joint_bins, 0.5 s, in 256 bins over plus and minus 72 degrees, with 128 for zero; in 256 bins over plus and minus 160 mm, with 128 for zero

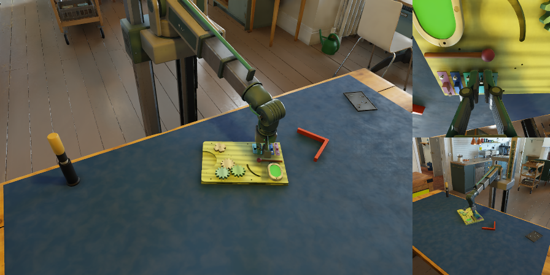R joints -6 76 111 111 7 -87 -147, 666 93 42, -19 11 -98, -47 -88 -1, 7. Torso joints 693. Base. Camera 1316 -469 872, -66 33 -67, 45 89 0

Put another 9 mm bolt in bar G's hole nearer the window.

128 127 128 128 128 129 128 19 128 128 128 128
